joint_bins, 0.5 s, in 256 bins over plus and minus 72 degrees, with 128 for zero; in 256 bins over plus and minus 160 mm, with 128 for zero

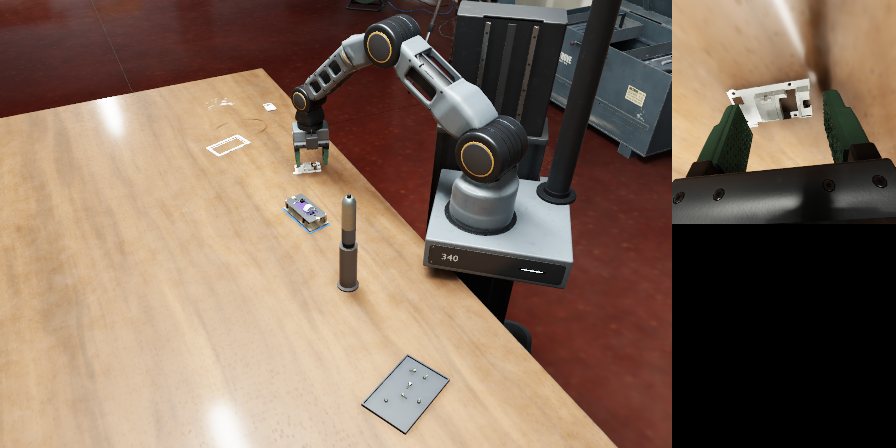R joints 118 53 82 0 45 -140, -189 -468 35, 0 1 -100, -37 93 1, 64. Torso joints 474. Base. Camera 1202 -32 934, -76 -20 -61, -25 97 0

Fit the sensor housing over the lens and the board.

128 131 127 128 126 128 166 128 128 128 128
